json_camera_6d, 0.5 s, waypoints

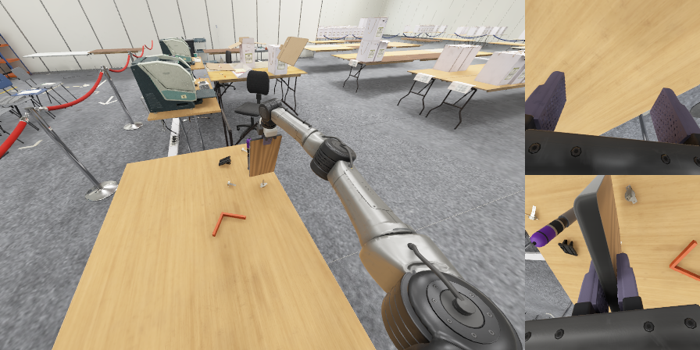R 18 -165 840, -8 54 84, 31 81 -50, 13. L -283 673 145, 0 75 67, -56 55 -62, 94. Base. Head -56 42. Camera 1544, 0 -75 -67
{"right": {"position": [0.018, -0.165, 0.840], "rotation": [0.947, -0.218, 0.235, 0.310, 0.811, -0.496], "gripper": 0.013}, "left": {"position": [-0.283, 0.673, 0.145], "rotation": [0.828, 0.374, -0.417, -0.560, 0.552, -0.618], "gripper": 0.094}, "base": [0.000, 0.000, 0.000], "head": [-0.979, 0.729]}

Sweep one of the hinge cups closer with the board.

{"right": {"position": [0.020, -0.158, 0.848], "rotation": [0.947, -0.217, 0.235, 0.309, 0.814, -0.493], "gripper": 0.000}, "left": {"position": [-0.283, 0.672, 0.146], "rotation": [0.828, 0.374, -0.417, -0.560, 0.552, -0.618], "gripper": 0.094}, "base": [0.000, 0.000, 0.000], "head": [-0.979, 0.730]}
